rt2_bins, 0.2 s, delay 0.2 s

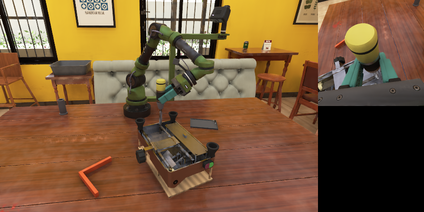R 352 100 239, 2 -82 -57, -100 -1 -1, 37. Camera 1075 -6 535, -90 12 -42, 13 99 1

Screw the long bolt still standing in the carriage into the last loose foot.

0 128 127 128 128 128 155 180
